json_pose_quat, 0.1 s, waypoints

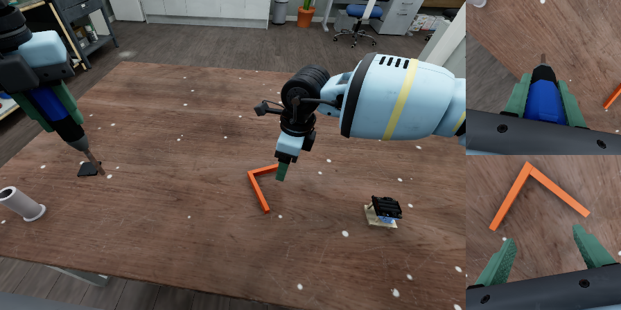R 559 -73 857, 0 0 -100, 97 -26 0, 76. L 441 330 1047, 0 0 -100, 58 -81 0, 33. Base. Head 8 48. Camera 206 11 1266, 66 9 -74, 14 -99 0
{"right": {"position": [0.559, -0.073, 0.857], "rotation": [0.000, -0.794, -0.608, 0.000], "gripper": 0.076}, "left": {"position": [0.441, 0.330, 1.047], "rotation": [0.001, -0.952, -0.307, -0.001], "gripper": 0.033}, "base": [0.000, 0.000, 0.000], "head": [0.138, 0.839]}

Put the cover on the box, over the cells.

{"right": {"position": [0.575, 0.006, 0.822], "rotation": [-0.002, -0.646, -0.764, -0.001]}, "left": {"position": [0.441, 0.330, 1.048], "rotation": [0.000, -0.952, -0.306, 0.000], "gripper": 0.000}, "head": [0.133, 0.841]}
